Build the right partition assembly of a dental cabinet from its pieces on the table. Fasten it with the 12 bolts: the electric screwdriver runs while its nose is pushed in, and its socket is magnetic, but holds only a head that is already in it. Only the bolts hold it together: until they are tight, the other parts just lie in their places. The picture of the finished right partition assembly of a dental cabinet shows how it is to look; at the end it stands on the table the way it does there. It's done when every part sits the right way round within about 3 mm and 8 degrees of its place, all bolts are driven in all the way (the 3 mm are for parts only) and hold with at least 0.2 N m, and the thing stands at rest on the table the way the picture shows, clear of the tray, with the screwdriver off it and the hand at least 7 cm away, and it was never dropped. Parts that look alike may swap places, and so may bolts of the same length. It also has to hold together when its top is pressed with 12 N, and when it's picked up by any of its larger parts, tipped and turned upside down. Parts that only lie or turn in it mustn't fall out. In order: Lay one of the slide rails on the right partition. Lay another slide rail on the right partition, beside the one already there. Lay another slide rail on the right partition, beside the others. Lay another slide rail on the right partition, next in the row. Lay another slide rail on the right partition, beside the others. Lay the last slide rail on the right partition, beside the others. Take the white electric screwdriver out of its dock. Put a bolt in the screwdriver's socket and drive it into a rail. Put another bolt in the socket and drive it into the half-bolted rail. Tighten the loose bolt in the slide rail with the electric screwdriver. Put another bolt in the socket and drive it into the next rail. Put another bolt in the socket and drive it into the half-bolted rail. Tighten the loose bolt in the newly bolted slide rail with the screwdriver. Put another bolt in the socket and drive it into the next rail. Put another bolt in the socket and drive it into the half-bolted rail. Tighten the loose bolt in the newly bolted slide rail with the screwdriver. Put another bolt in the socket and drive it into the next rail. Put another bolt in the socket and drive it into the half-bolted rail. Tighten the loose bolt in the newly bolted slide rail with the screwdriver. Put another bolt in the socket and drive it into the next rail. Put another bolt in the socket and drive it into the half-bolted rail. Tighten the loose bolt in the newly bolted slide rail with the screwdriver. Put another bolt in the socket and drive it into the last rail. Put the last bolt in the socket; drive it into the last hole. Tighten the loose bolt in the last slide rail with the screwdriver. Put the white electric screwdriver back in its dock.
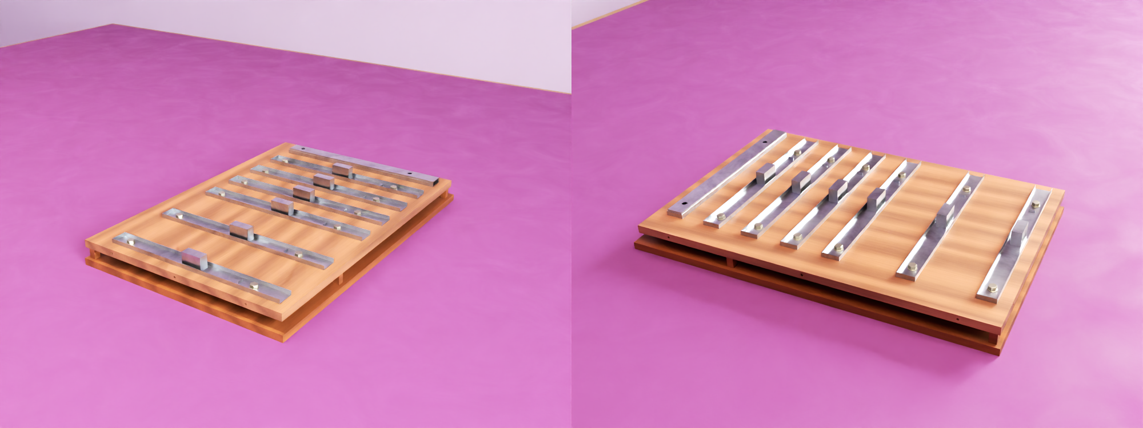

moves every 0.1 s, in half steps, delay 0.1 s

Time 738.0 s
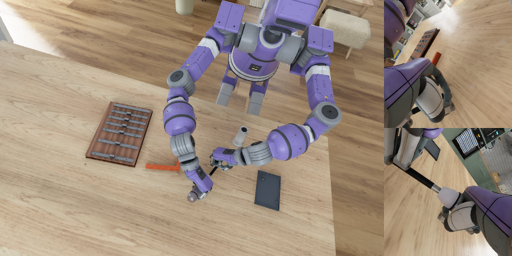C554 R537720331487593467586494449000t535564602i520538568m505536568r490533562e516679430 L557722362500596472585485449000t519461606i520449608m507455563r490457556e643658388

Rr500508492 L494500500455466439500
L497498497471480465500
L499496497487492487500
hold
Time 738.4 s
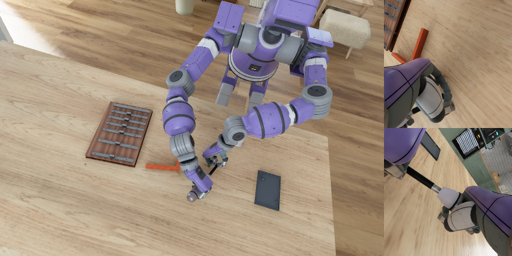C554 R537720331487593467586493449000t535564602i520538568m505536568r491533562e516679430 L558722362532584456582452469000t519461606i520449608m507455563r490457556e629647392

L499498497t501489494
Rm501507492
L499498497501502503500t500491495i501508495
L500500500504504506500t500493496i501507496
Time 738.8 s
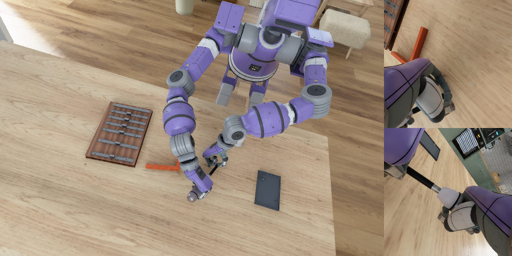C554 R536720331487594467586494449000t535564602i520538568m506536568r491533562e516679430 L558722362532584455582452469000t519461606i520449608m507455563r490457556e629647392

L501500503506504508500t500494497i500505497
L503502503t500495497
L504504506503502503500t500495498i500504497
Rr499509493 L508506509504504506500t500496498i501503498
